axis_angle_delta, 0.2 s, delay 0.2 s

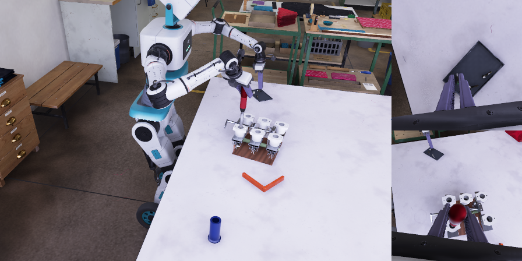R 471 -252 309, 31 53 -79, 87 -50 0, 34. L 544 391 41, 14 -1 -99, -11 -99 -1, 11. Base. Camera 501 -1699 1041, -15 82 -55, 98 19 2

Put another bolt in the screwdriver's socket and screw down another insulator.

right position: 0.0 0.0 -1.5; rotation: -0.92 0.31 -0.25 0.1; gripper: 0.0
left position: 0.0 0.0 0.0
base: 0.0 0.0 0.0
